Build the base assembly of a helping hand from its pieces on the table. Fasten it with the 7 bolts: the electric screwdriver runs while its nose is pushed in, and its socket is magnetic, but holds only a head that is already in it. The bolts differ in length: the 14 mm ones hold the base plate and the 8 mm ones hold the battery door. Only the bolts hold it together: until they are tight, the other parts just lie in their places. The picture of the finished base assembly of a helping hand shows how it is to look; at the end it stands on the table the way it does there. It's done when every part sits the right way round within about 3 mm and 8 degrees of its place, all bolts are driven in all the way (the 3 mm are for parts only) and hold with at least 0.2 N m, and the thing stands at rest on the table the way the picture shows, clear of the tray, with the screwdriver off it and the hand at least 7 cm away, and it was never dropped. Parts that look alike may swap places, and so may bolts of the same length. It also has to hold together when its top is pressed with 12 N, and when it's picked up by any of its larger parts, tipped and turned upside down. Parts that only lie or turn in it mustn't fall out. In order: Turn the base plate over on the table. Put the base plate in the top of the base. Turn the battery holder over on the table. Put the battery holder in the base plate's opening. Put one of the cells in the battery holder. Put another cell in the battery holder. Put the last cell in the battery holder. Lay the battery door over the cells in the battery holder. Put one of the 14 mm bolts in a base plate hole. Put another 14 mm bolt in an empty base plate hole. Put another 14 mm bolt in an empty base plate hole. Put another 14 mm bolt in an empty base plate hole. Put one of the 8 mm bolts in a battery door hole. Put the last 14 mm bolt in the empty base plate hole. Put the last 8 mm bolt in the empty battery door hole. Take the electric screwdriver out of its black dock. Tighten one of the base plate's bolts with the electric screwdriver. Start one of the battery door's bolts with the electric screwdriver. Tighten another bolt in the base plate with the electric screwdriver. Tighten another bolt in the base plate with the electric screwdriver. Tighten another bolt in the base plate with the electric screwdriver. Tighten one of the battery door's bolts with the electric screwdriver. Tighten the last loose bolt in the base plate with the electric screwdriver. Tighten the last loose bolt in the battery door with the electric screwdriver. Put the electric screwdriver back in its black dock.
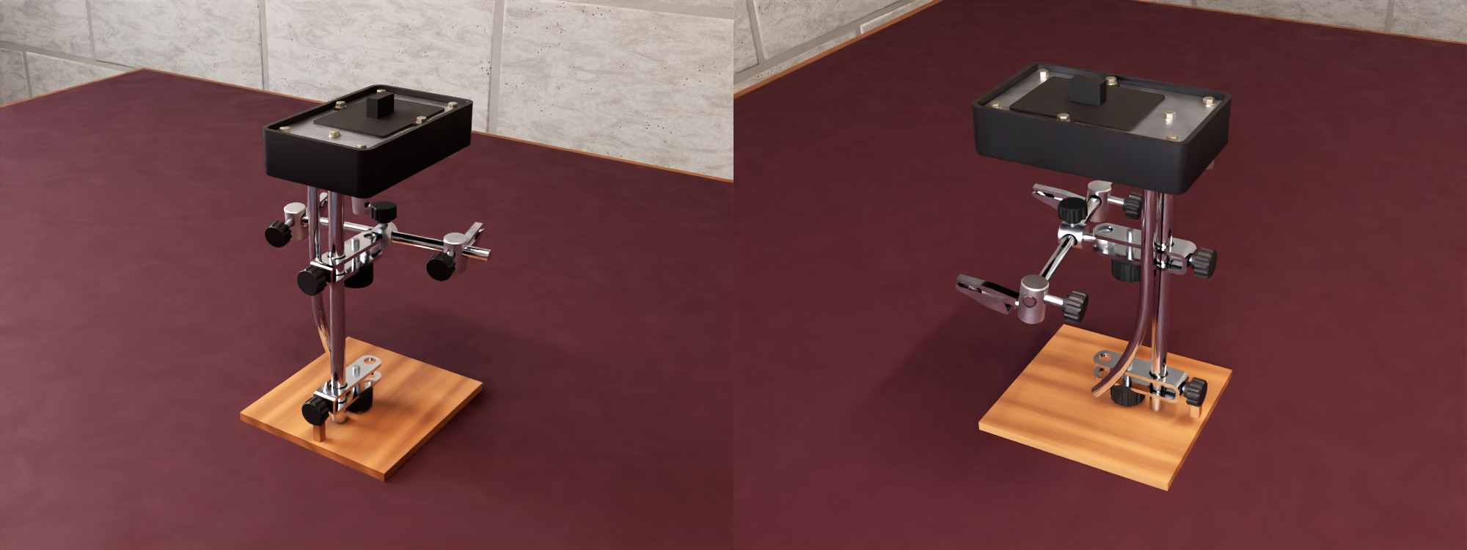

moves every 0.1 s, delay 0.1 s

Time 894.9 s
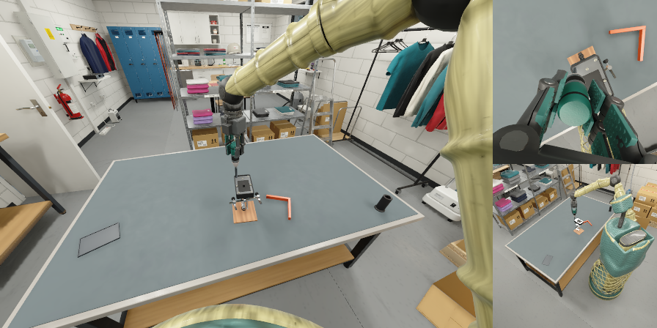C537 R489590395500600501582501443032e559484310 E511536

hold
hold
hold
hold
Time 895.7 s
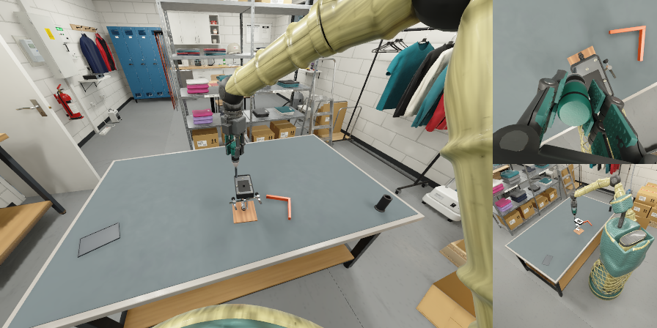C537 R489590395500600501582501443032e559484310 E511536

hold
hold
hold
hold
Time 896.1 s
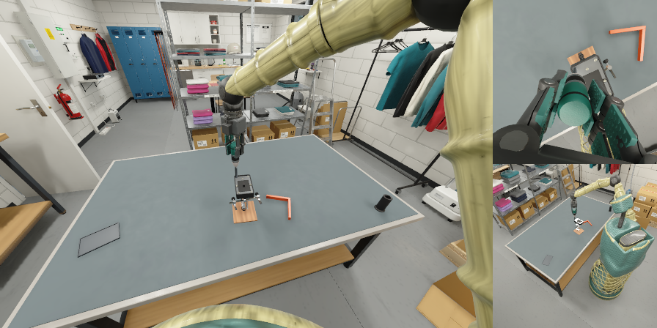C537 R489590395500600501582501443032e559484310 E511536

hold
hold
hold
hold
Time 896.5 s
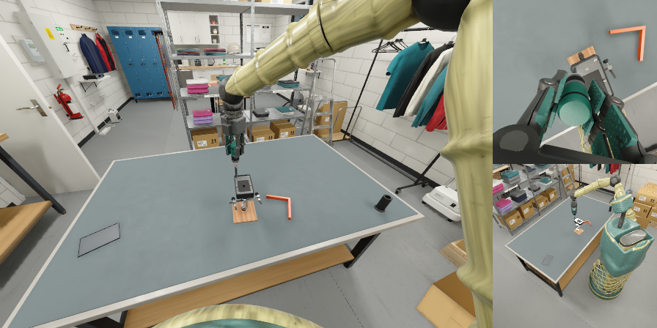C537 R489590395500600501582501443032e559484310 E511536

hold
hold
hold
hold
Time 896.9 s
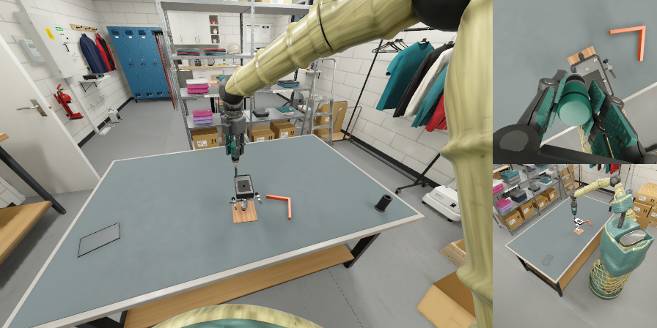C537 R489590395500600501582501443032e559484310 E511536

hold
R500502500
R500497500
R500492500
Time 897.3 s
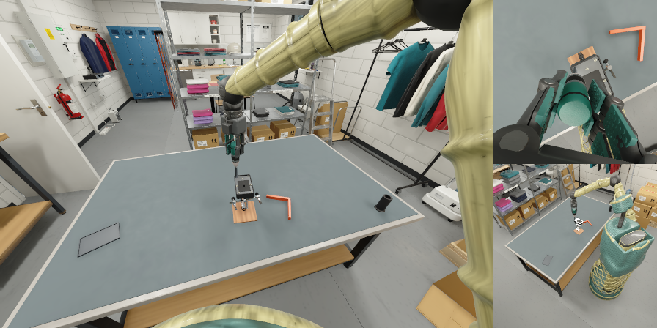C537 R489589395500600501582501443032e560484310 E511536

R500488499
R500484496
R500487490
R500492481
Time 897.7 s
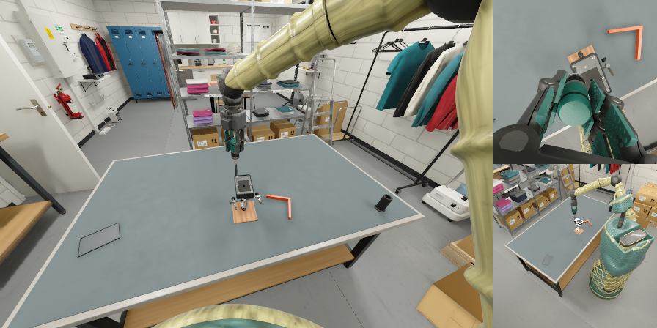C537 R489584393500600501582501443032e561481307 E511536

R501496471
R502498467
R502499472
R501499483
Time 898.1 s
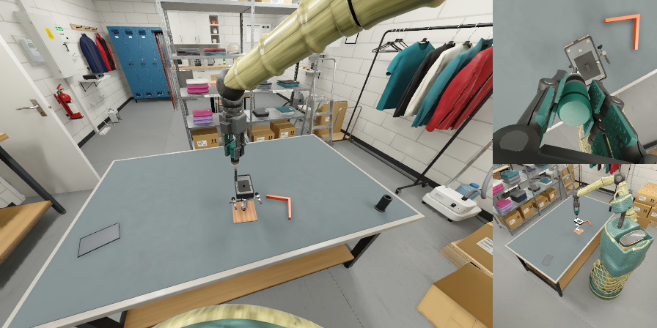C537 R490584382500600502582501443032e563476301 E511536

R500500493
hold
hold
hold
